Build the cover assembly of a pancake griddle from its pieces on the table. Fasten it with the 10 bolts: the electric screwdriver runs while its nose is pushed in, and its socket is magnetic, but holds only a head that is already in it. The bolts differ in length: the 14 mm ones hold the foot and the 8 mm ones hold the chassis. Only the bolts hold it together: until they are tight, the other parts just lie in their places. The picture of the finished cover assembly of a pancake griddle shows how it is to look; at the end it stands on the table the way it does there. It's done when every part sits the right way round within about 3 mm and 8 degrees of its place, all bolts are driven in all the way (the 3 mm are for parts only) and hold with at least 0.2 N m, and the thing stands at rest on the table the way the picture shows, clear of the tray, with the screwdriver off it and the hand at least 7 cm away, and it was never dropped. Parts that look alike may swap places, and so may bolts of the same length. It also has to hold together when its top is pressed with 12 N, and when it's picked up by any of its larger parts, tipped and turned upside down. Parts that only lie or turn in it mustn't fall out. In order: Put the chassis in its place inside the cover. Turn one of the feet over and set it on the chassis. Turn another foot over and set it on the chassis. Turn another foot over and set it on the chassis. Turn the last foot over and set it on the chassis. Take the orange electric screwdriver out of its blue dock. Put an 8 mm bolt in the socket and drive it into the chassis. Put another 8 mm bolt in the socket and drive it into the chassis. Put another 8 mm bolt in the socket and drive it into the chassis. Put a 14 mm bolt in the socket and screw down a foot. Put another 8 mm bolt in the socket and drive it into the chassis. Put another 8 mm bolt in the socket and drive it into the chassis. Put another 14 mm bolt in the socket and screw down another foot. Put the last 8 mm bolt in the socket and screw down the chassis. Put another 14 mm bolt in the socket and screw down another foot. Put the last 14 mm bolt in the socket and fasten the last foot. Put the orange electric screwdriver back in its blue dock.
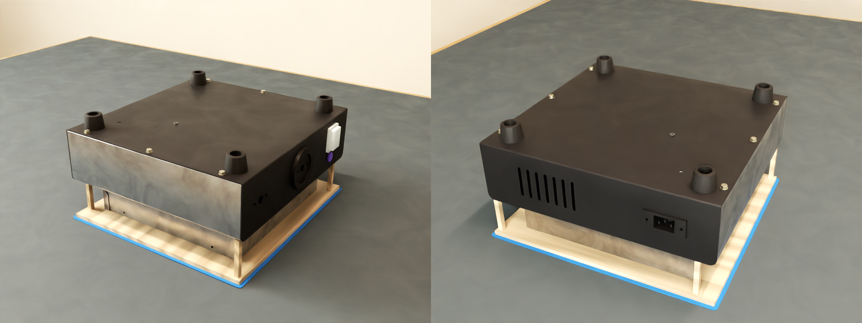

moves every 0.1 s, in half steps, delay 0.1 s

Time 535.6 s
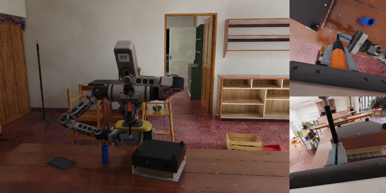C513 R479645612597500475475499403003e363633659 L477609613500600500400501507027e548560604

L501498499
L501504499
L500510500
L499510499
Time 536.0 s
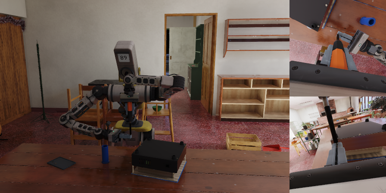C513 R479645612597500475475499403003e363633659 L478609613501600500400501507027e549559604

L499512499
hold
hold
hold
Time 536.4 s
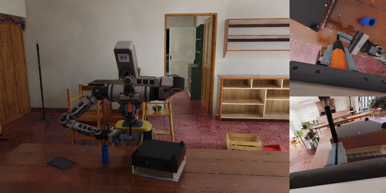C513 R479645612597501474474499403003e363633659 L478610613501600500400501506027e549560604

L499504501
L499500501
R501496501 L499496501
L499496501
